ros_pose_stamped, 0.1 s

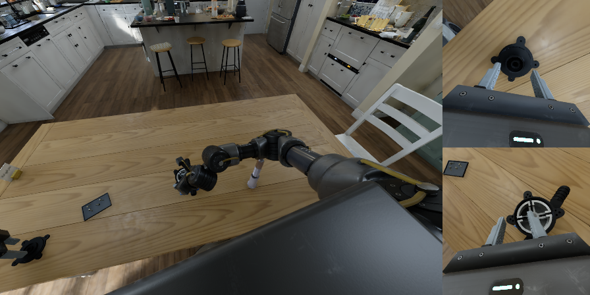R 461 44 882, 50 44 -74, 67 -74 1, 46. L 436 678 816, 0 -1 -100, 80 60 0, 64. Base. Camera 121 -26 1487, 59 -22 -78, -35 -94 0
right_pose: {position: {x: 0.4609, y: 0.0441, z: 0.8823}, orientation: {x: -0.871, y: -0.336, z: -0.335, w: 0.126}}
right_gripper: {position: 0.0463}
left_pose: {position: {x: 0.4359, y: 0.6776, z: 0.8156}, orientation: {x: 0.448, y: 0.894, z: -0.002, w: 0.002}}
left_gripper: {position: 0.0642}
base: {forward: 0.0000, left: 0.0000, turn_left: 0.000}

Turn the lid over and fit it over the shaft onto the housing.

right_pose: {position: {x: 0.4617, y: 0.0489, z: 0.8831}, orientation: {x: -0.871, y: -0.336, z: -0.335, w: 0.126}}
left_pose: {position: {x: 0.4358, y: 0.6774, z: 0.8158}, orientation: {x: 0.448, y: 0.894, z: -0.002, w: 0.002}}
